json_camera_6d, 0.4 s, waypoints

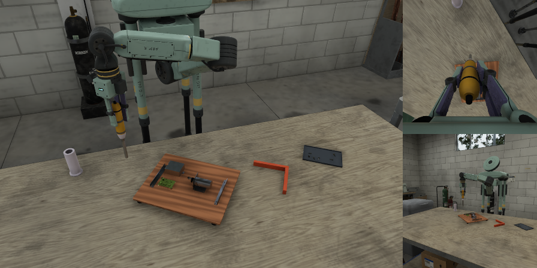R -267 -51 951, 1 82 58, 43 -52 73, 29. Base. Camera 779, -1 -81 -58
{"arm": {"position": [-0.267, -0.051, 0.951], "rotation": [-0.901, -0.240, 0.362, 0.434, -0.524, 0.732], "gripper": 0.029}, "base": [0.000, 0.000, 0.000]}

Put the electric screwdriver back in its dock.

{"arm": {"position": [-0.430, -0.076, 0.967], "rotation": [-0.901, -0.239, 0.362, 0.434, -0.519, 0.737], "gripper": 0.000}, "base": [0.000, 0.000, 0.000]}
